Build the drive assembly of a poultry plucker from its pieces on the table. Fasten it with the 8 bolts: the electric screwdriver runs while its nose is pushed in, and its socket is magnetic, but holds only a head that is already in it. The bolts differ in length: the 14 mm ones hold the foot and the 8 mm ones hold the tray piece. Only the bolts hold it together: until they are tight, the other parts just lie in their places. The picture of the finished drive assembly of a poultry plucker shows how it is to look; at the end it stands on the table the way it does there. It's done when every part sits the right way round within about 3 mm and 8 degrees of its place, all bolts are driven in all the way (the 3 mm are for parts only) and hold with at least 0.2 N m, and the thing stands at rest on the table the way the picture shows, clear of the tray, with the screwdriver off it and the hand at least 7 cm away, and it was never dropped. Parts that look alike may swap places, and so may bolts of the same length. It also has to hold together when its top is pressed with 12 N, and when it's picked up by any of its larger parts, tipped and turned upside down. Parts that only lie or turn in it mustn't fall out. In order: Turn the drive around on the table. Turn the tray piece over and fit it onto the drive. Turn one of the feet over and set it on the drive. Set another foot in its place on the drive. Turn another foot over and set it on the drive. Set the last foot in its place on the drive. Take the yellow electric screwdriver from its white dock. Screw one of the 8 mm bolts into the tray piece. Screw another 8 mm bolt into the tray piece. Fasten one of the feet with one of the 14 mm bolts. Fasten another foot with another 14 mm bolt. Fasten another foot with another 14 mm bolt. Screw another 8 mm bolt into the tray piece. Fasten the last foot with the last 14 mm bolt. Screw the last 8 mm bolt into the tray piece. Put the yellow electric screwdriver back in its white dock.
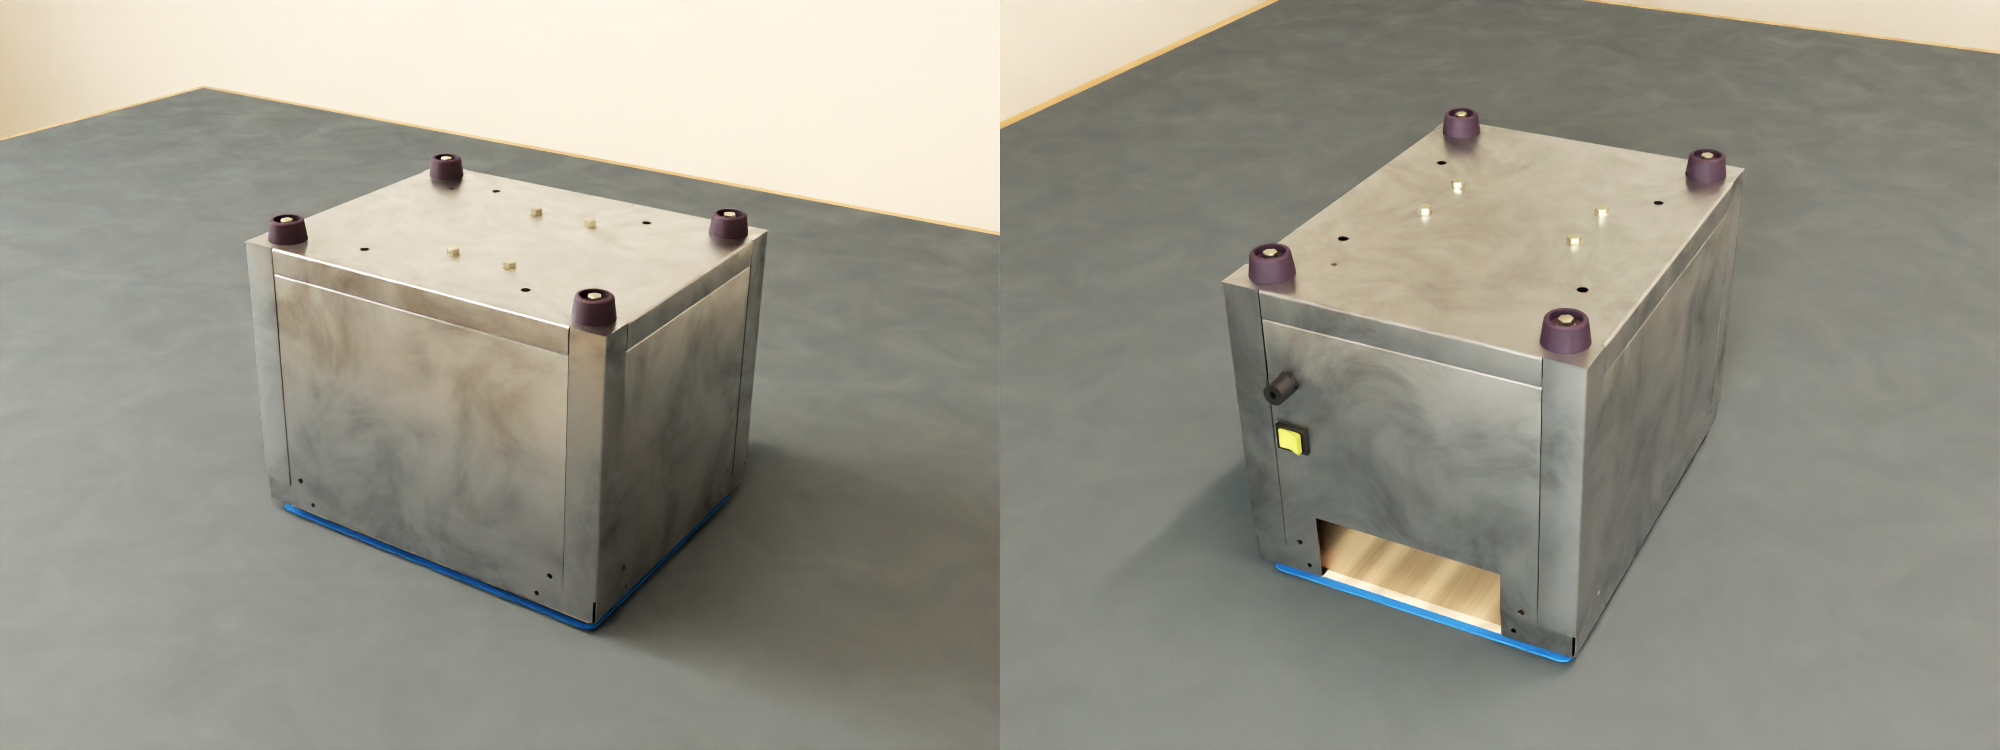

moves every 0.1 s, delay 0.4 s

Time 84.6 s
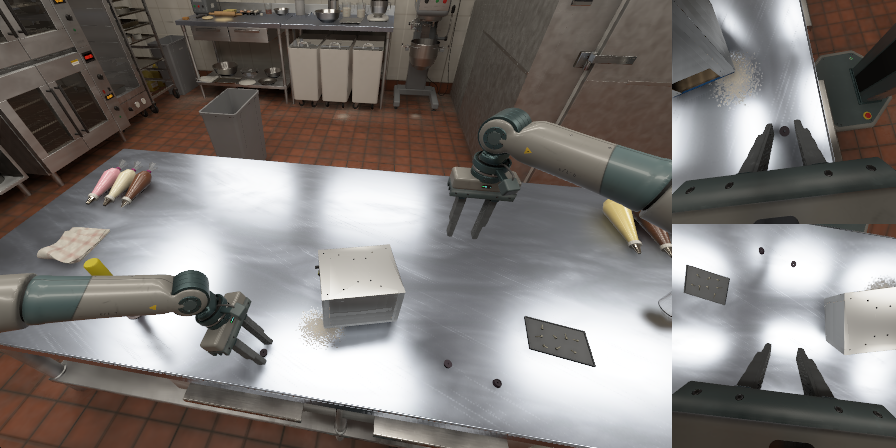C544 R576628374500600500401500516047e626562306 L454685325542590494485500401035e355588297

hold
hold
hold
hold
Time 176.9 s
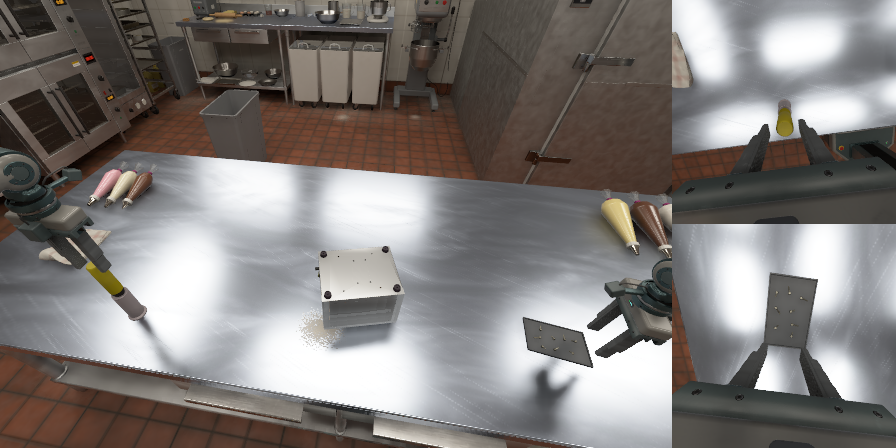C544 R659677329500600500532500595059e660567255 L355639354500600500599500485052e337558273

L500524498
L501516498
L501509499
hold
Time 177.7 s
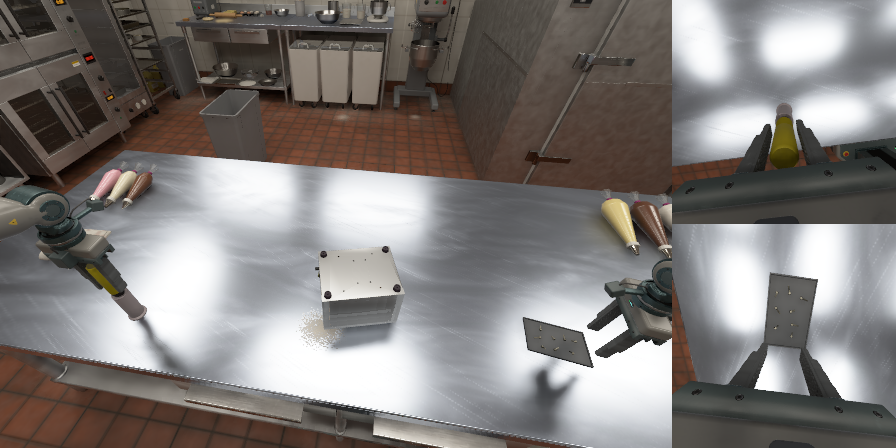C544 R659677329500600500532500595059e660567255 L355657354500600500599500486045e338562275

hold
hold
hold
hold
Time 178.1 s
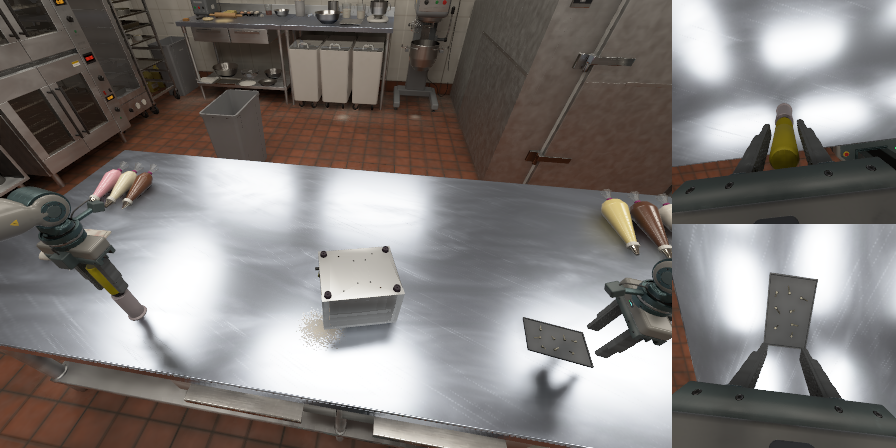C544 R659677329500600500532500595059e660567255 L355657354500600500599500486044e338562275

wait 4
L500499499500500500460
L500499499500500500460
L499500499500500500490
L500500499500500500490
L500500499500500500490
hold
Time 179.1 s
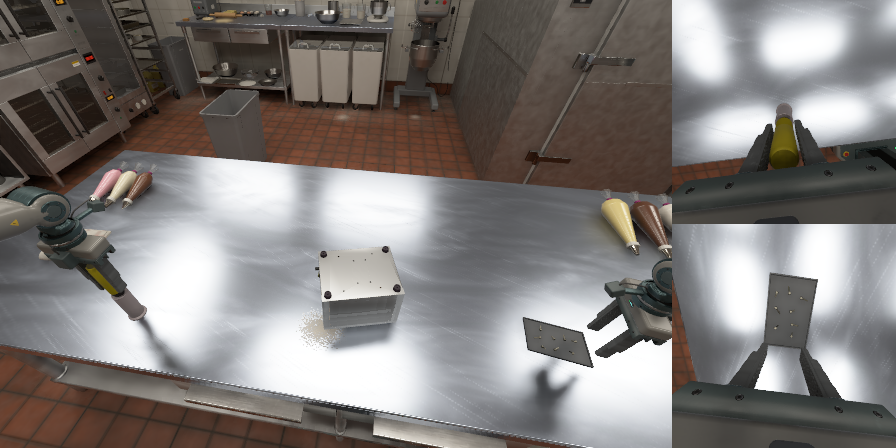C544 R659677329500600500532500595059e660567255 L355657354500600500599500486032e338562275

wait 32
R499499499500498500503 L499499499
R498500500500494500500 L499497499
R495500502500487500489 L499493499
R492501504500477499500 L499488499
R490502506500468499492 L499479499
R488503507500459499500 L501469499
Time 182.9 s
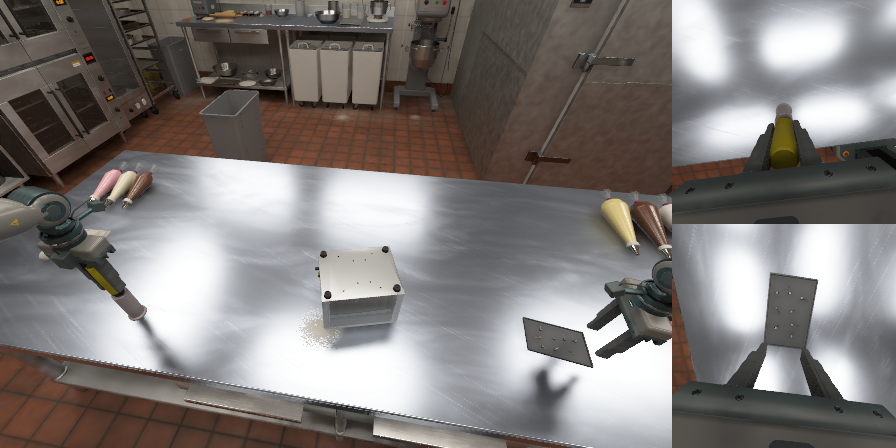C544 R659677329500600500530500595062e660567255 L355657354500600500599500485032e338562275

R486503508500454500492 L501460500
R486503508501452500500 L501454499
R486503508501451500492e496501512 L501450499
R485503508501451499500 L500446498
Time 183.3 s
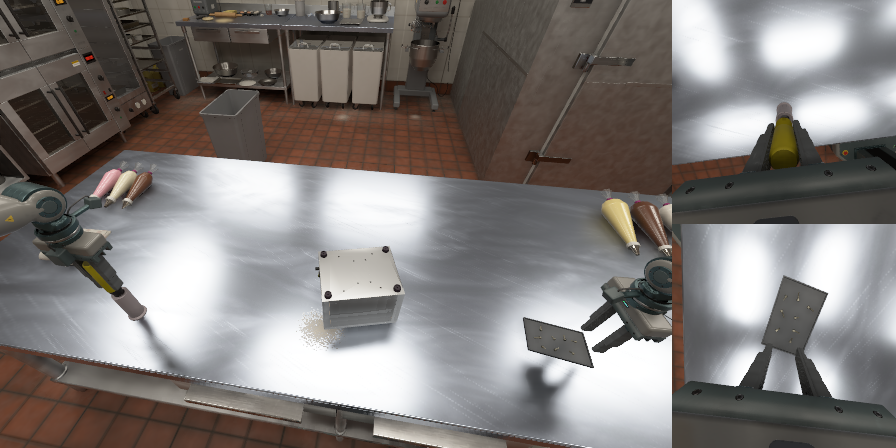C544 R657677331501600500499500600043e659568257 L355652354500600500599500485032e338561274

R484503509501450499493 L505447498
R484502509501450499500 L514452499
R485503508500451499497 L529461500
R485503508500451499500 L544469501e505498517
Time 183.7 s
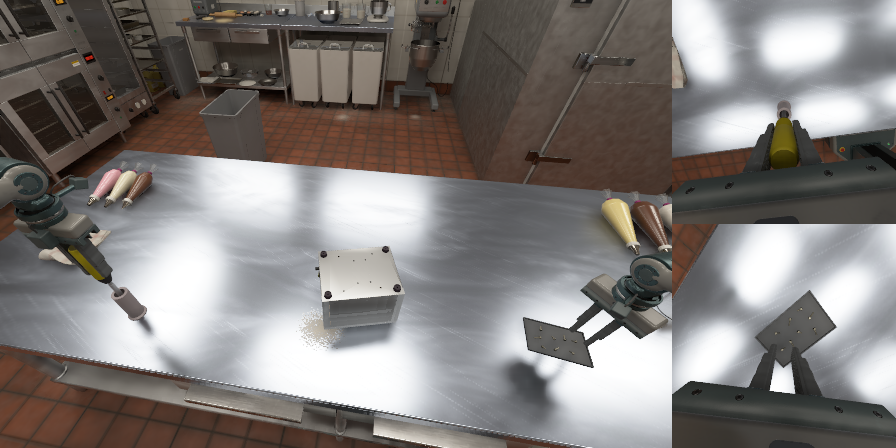C544 R652678334500600501447499585027e658568260 L355637354500600500599500486032e337558272

R486505508500454499500 L557477501
R488507507501459500500 L565483502
R491509505501468500500 L570487503
R493511503501477500500 L572488503
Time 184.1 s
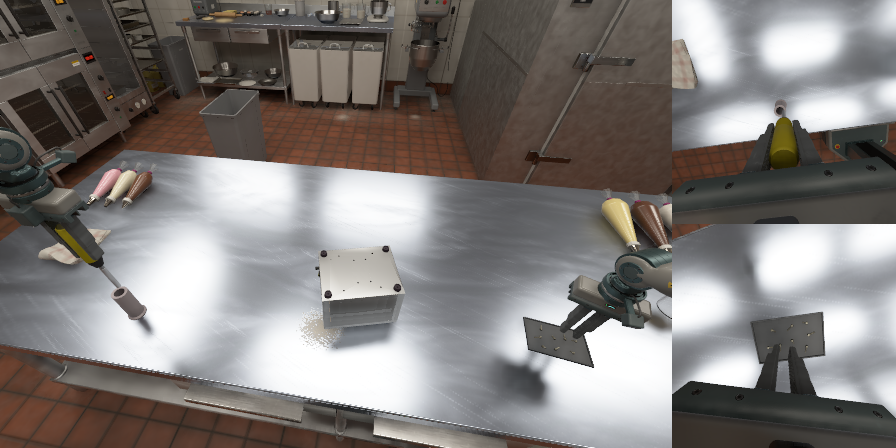C544 R647679337501600502410500544017e657569263 L363623355500600500599500486032e337556273

R496511502500486500503 L573488502e519505542
R498509500 L573488501
R500506499500498500496 L573488501
R500503499 L573488500
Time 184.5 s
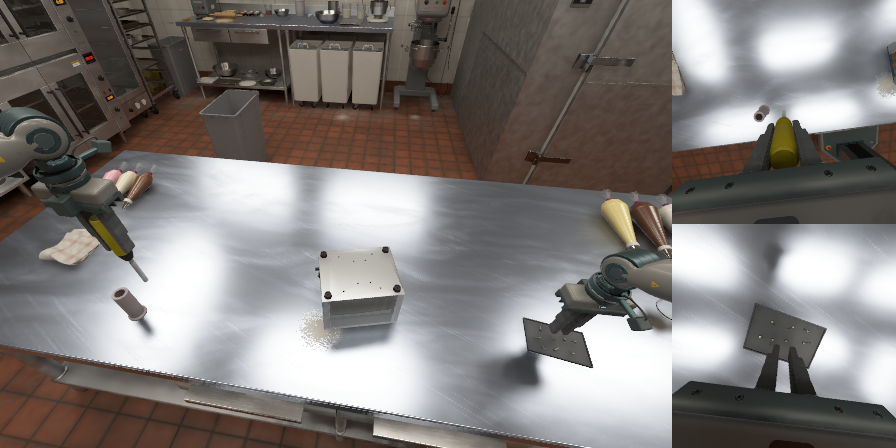C544 R643683339500600503400500506017e655571266 L384620356500600500599500486032e341558283

L572488500
L572487500e536502550
R500499499 L571487501
L572487501
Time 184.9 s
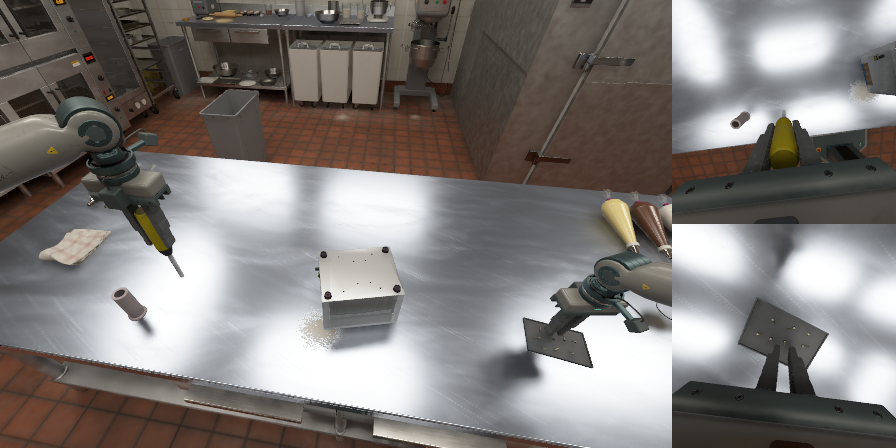C544 R643685339500600502400500500016e654572267 L408616357500600500599500486032e348560297

L571487501
L571486501
L571486501e554494546
Re499500503 L572487502e556483543
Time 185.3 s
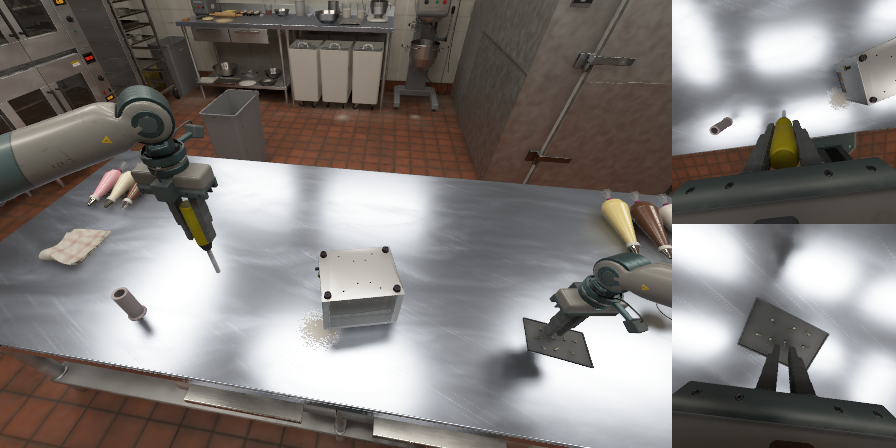C544 R643685339500600502400500500016e654572267 L431613357500600500599500486032e360561313

L572487502
L572487503
L571488503e564488533
Re498501503 L571488503
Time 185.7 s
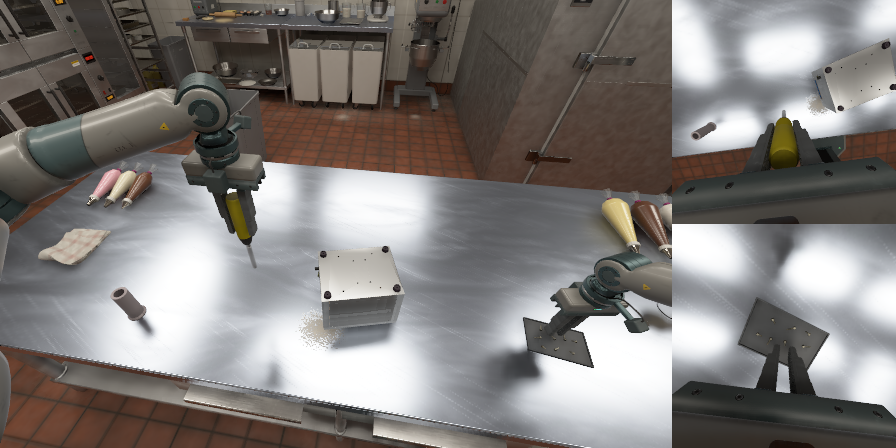C544 R643684339500600502400500500016e655572266 L454608358500600500599500486032e377558328

L572487502e565476525
L572487501
L571484502
L570484501
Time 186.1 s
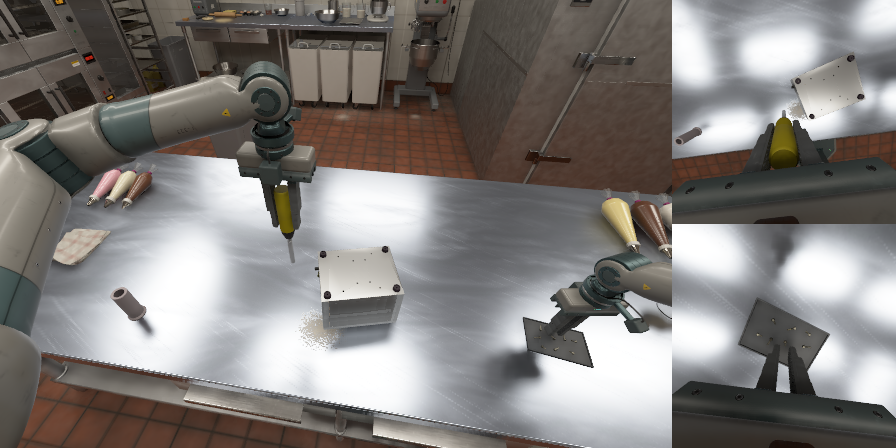C544 R642686339500600502400500500016e654572267 L477606360500600500599500486032e397555339

L565487501
L560489501
L550492501
L537494501
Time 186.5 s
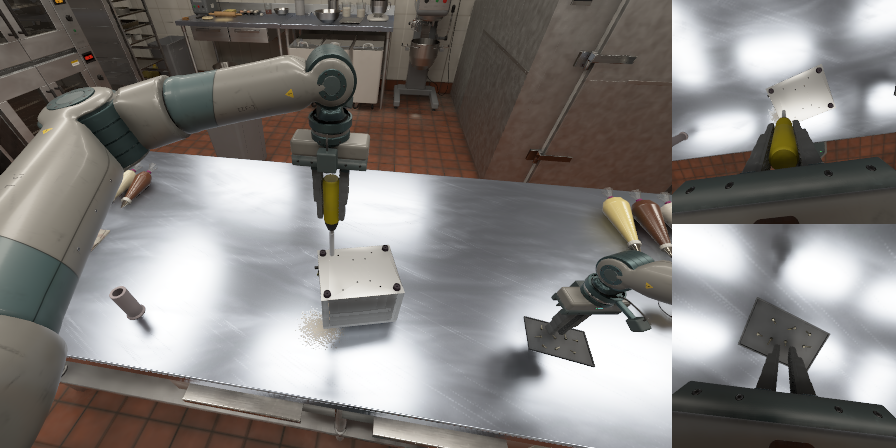C544 R642684339500600502400500500016e654571266 L501600361500600499599500486032e418546346

L523495500
L511496500
hold
L500498499
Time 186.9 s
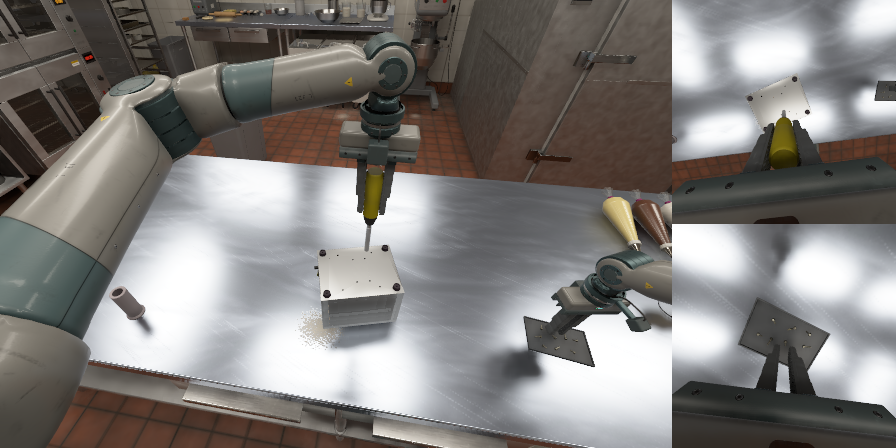C544 R642684339500600502400500500016e654571266 L518597362500600499599500486032e436544348

hold
hold
hold
hold
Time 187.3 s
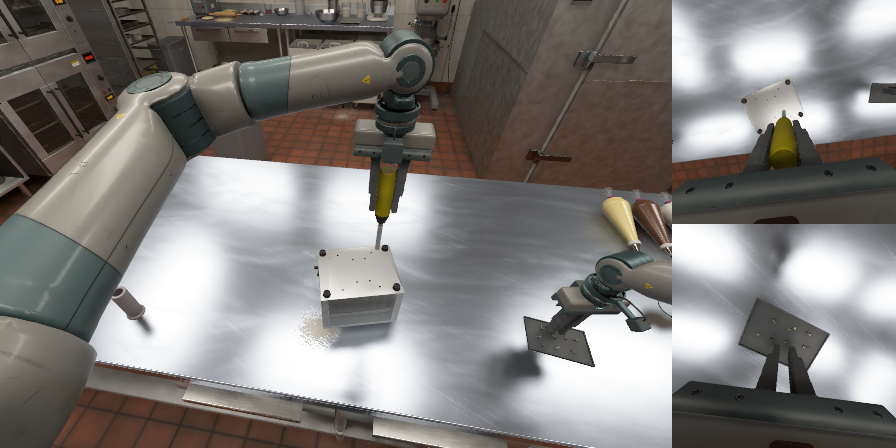C544 R642684339500600502400500500016e654571266 L522597362501600500599499486032e439543348

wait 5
R499499499500500500496
hold
R499501499500500500495
R499502499
R499503499
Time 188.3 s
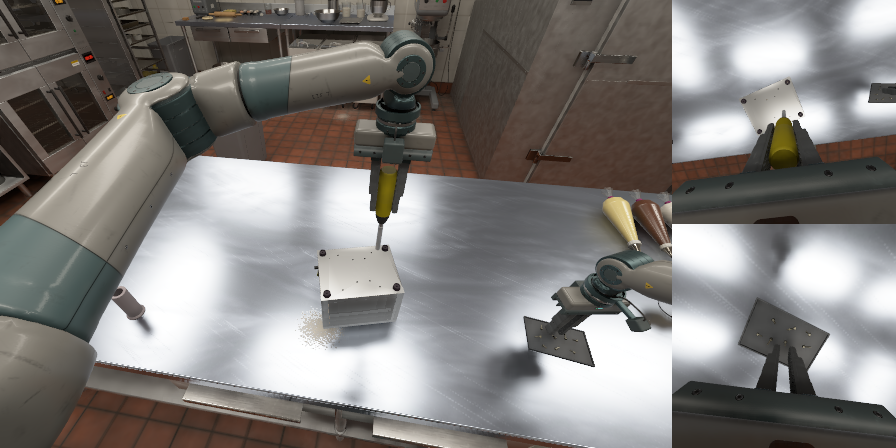C544 R642684339500600502400500500016e654571266 L522597362500600500599500486032e439543348

R499503499
R499503499
R499502499
R499502499
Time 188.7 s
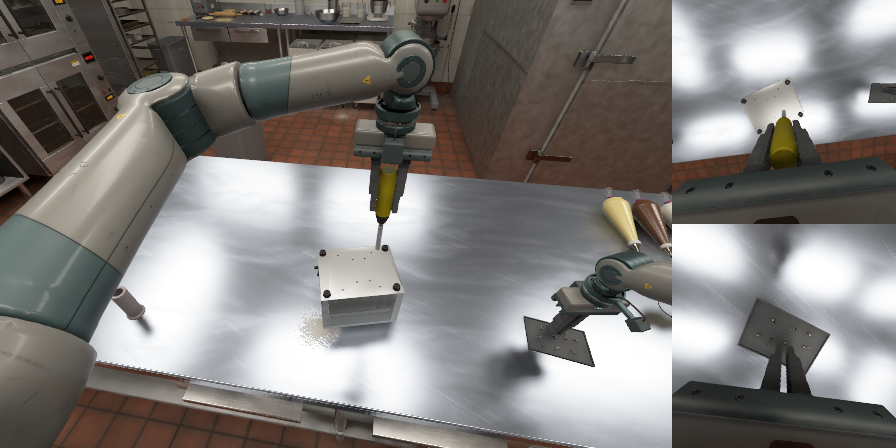C544 R642685339500600502400500500009e654571266 L522597362500600500599500486032e439543348

R499502499
R499502499
hold
R499501499
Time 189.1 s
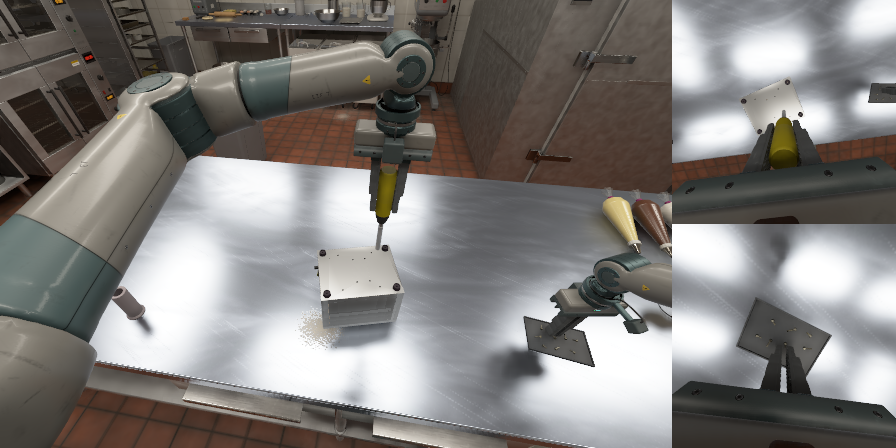C544 R642686339500600502400500500009e654572267 L522597362500600500599500486032e439543348

R498501499
R499498499
hold
hold
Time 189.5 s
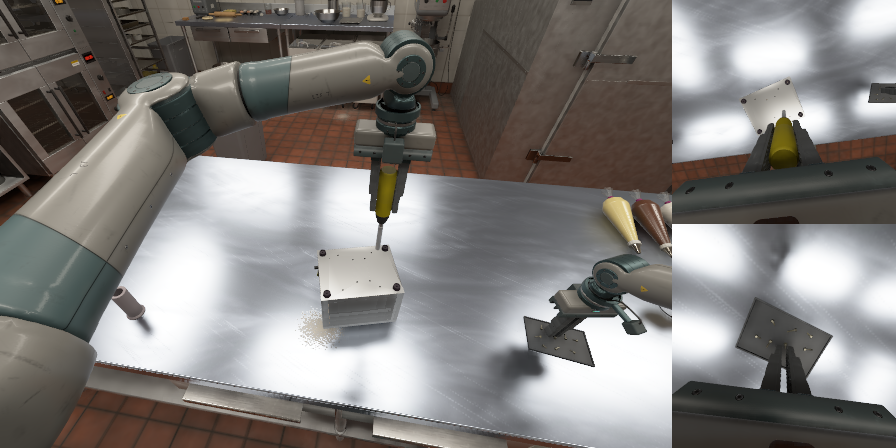C544 R642687339500600502400500500009e653573267 L522597362500600500599500486032e439543348

hold
hold
hold
hold
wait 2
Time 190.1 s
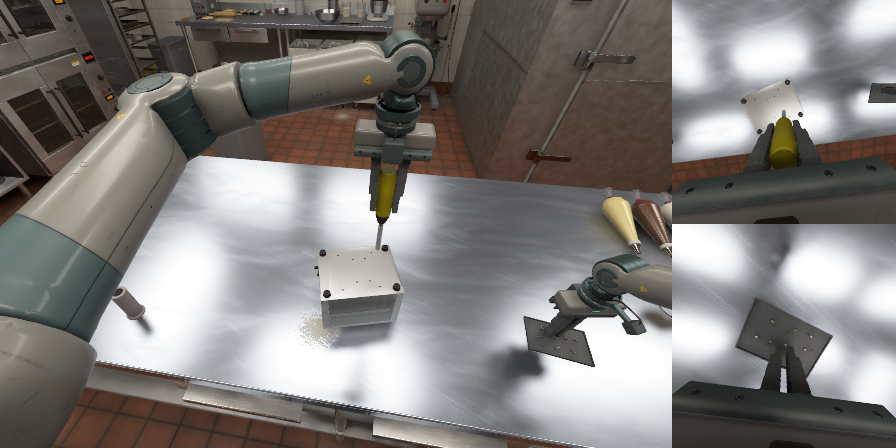C544 R642687339500600502400500500009e653573267 L522597362500600500599500486032e439543348

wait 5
R499499499500501500497
hold
R498499499501500500497
hold
hold
R499498499500500499508
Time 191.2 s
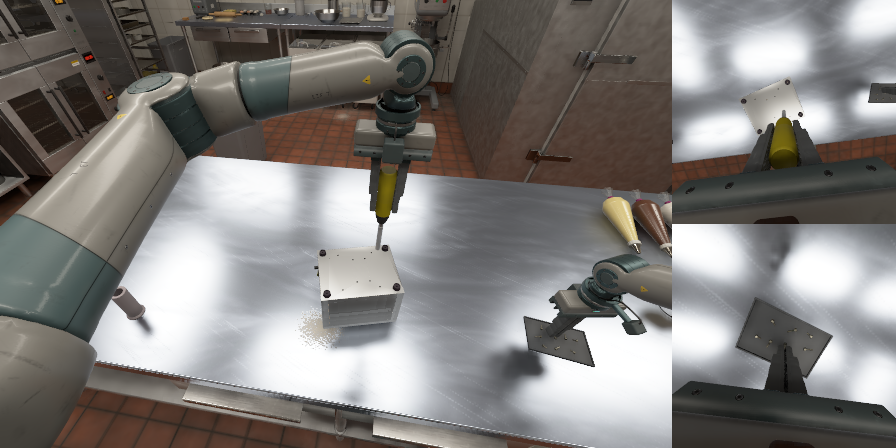C544 R642687339500600502400500501002e653573267 L522597362500600500599500486032e439543348

hold
hold
hold
hold
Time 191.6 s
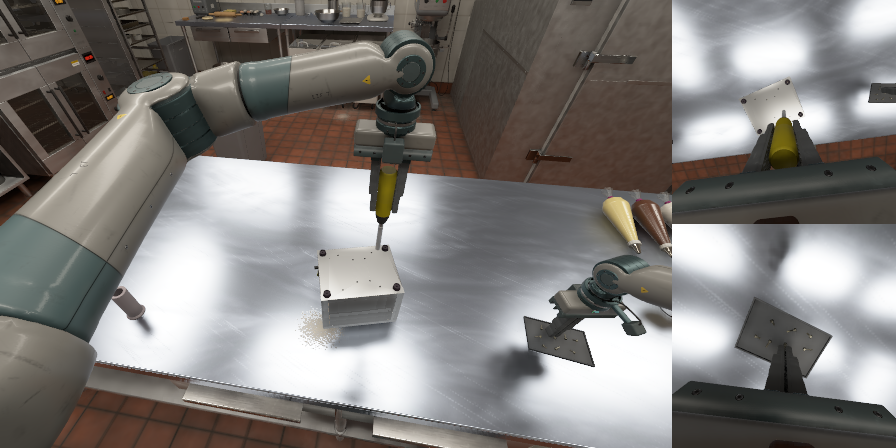C544 R642687339500600503400500500002e654573267 L522597362500600500599500486032e439543348

R499499499500500500508
hold
hold
hold
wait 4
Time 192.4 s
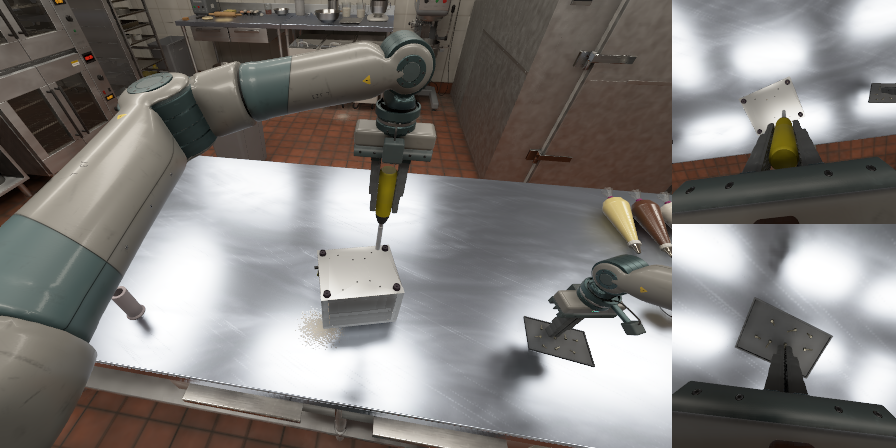C544 R642687339500600503400500500002e653573267 L522597362500600500599500486032e439543348

hold
R499497499500500500492
R498494499
R495490500499502501500
R487485501497505504500
R475480503494509507500
R460477504490514511500
R446476505487518515500
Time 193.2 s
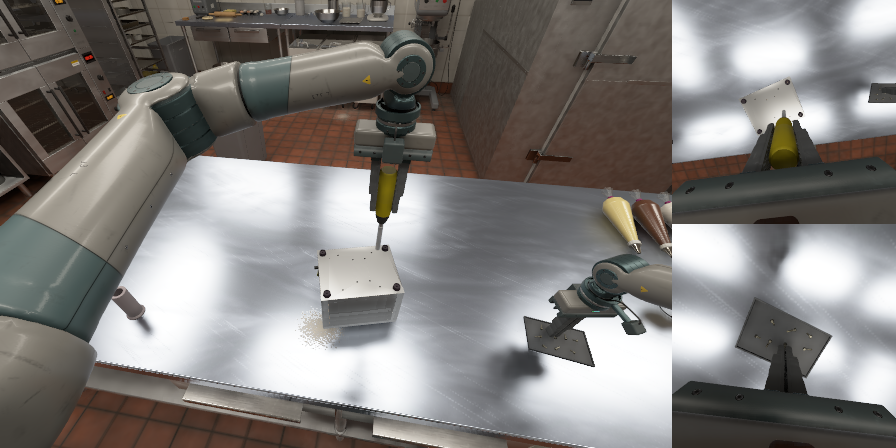C544 R642686339500600502400500501002e654572267 L522597362500600500599500486032e439543348

R436476506485522518500
R431477506483524520500
R428476507482525521500e481509529
R427474509482526522500
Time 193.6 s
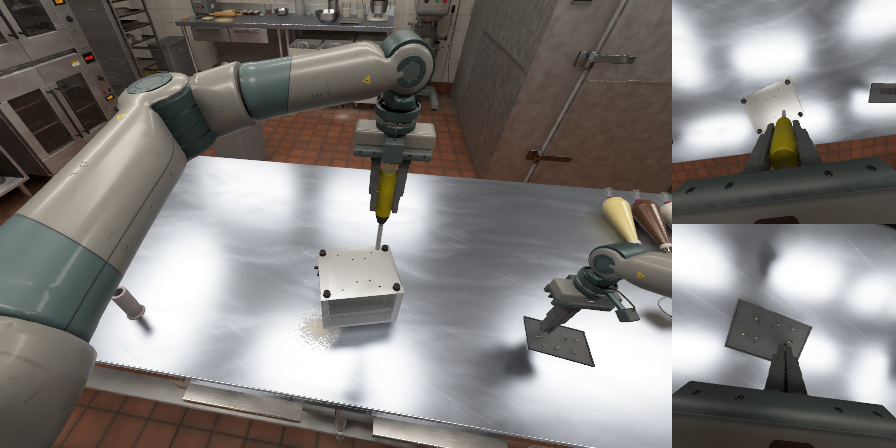C544 R631680340489599494402490515002e652571271 L522597362500600500599500486032e439543348

R428473511482526522500
R429472512482526521500
R429473512482526521500
R428473513483526522500e486516513
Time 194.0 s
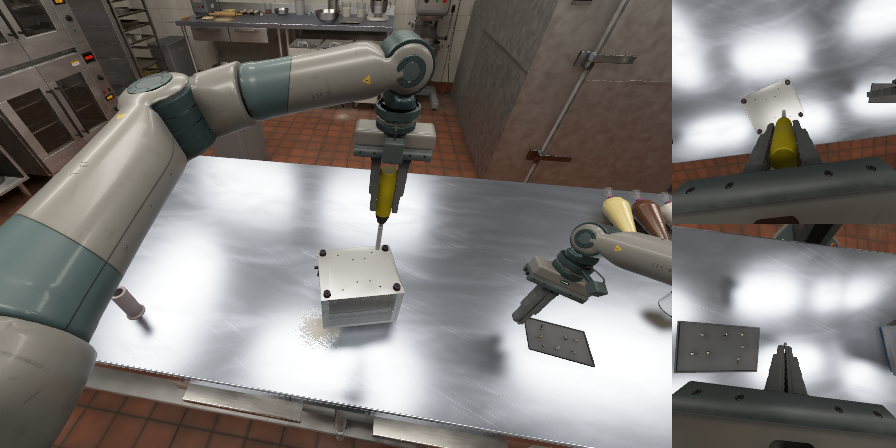C544 R609672343464592482414475544002e647573279 L522597362500600500599500486032e439543347

R429473513482526522500
R429471514483526522500
R430472514482526521500
R431471514482527521500
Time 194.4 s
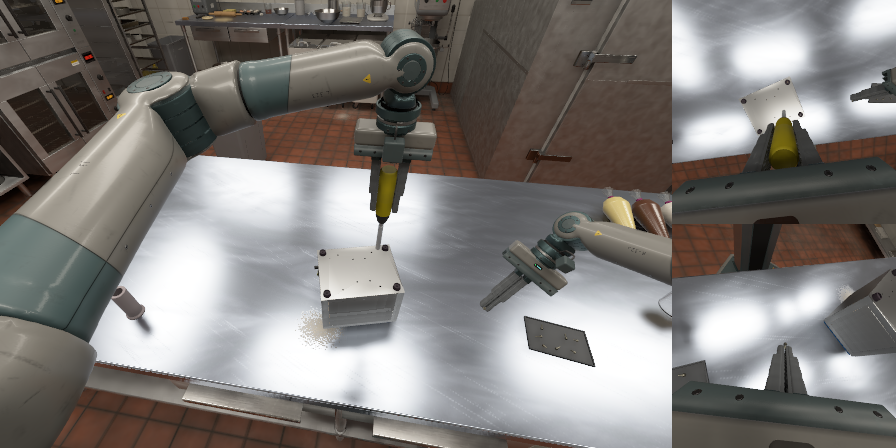C544 R586664347439576479438470572002e642578284 L522597362500600500599500486032e439543347

R432471514482527522500e495521496
R433471514483527522500 L500500498
R434472515484526521500 L503502497
R438475515485523519500 L506506496
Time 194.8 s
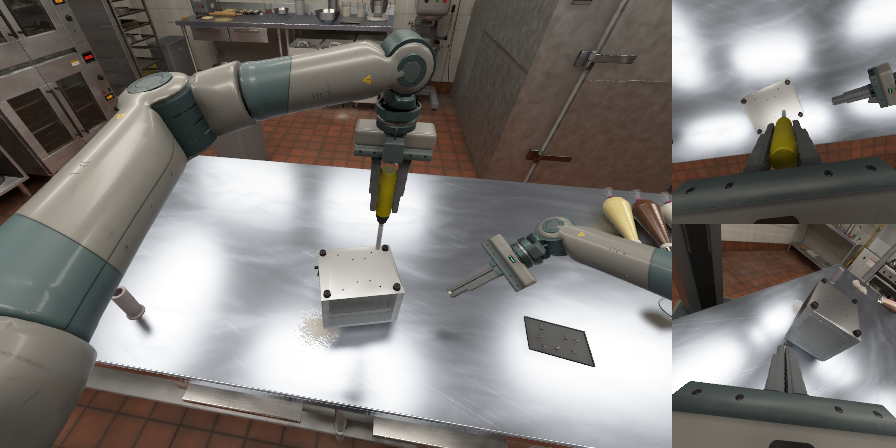C544 R564655352418556487469475592002e640583285 L522597362500600500599500486032e439543347

R444480513487519516500 L509508496
R454485511490515512500 L510510496
R464491508494510507500 L509511497
R475495504e492506506 L507511497
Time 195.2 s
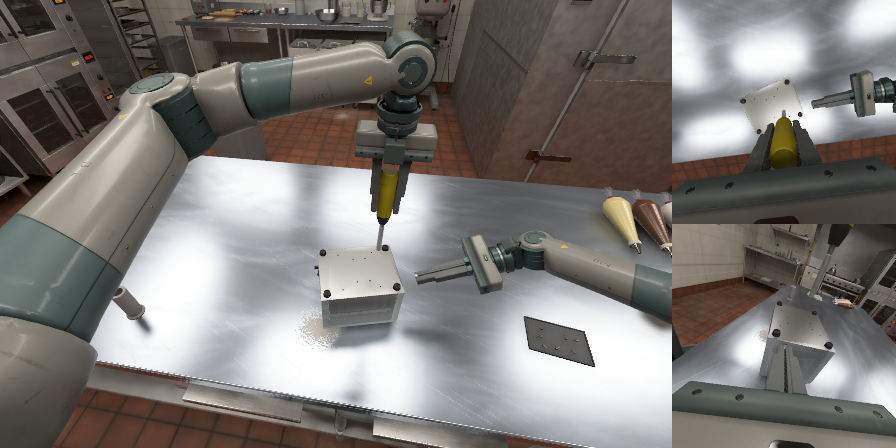C544 R542647357406534504500490600002e639590283 L523598361500600500599500486032e440544348

R485497502 L505509498
R491498500 L502507498
L501504499
hold
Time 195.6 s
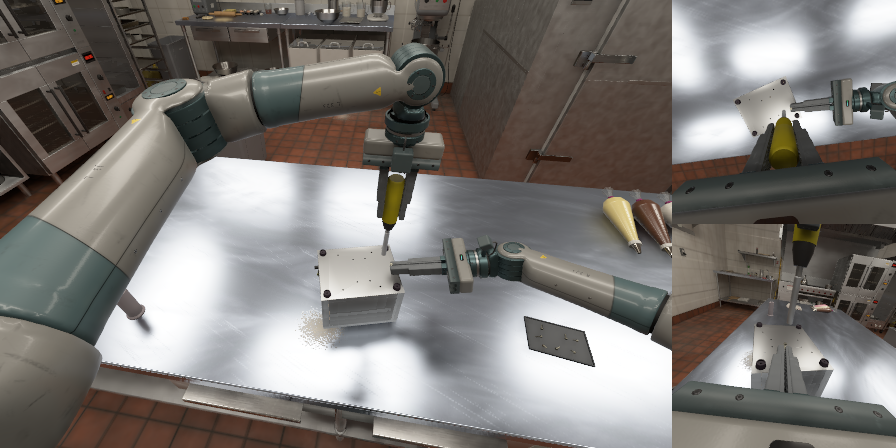C544 R529643360404525514514500599002e636595284 L526602361500600500599500486032e443546348

hold
hold
hold
hold
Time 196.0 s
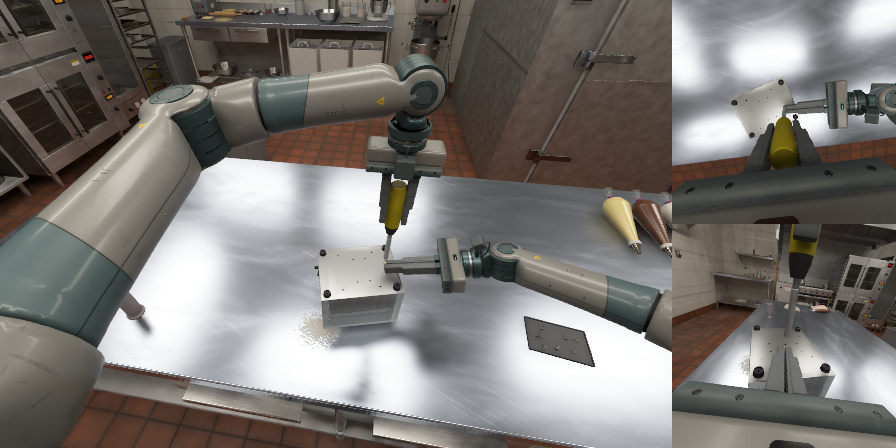C544 R528643360404525514515501599002e635595284 L527604361500600500599500486032e444547348

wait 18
L498500498
L498502498
L498505498
L498506498
L498505498
L499503498
L499502499501504500500
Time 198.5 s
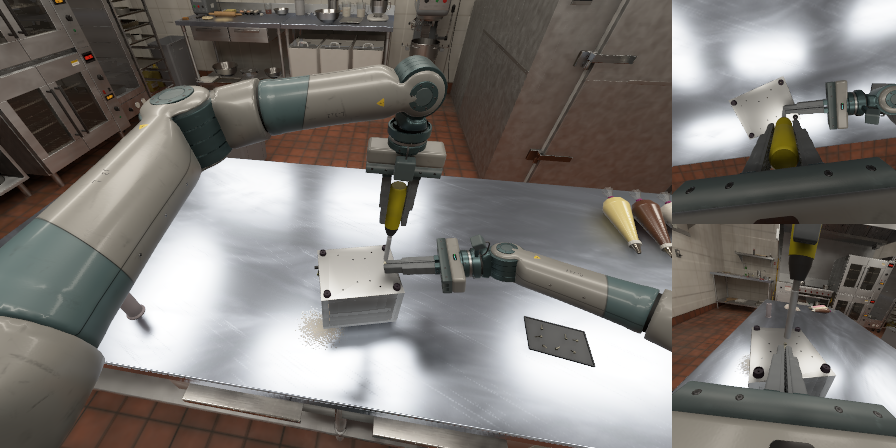C544 R528643360404525514515500599002e635595284 L527605360500600500599500486032e444548348

L499501499501511500500
L499501499500517500500
L498501499500521500500
L497501498500523500500
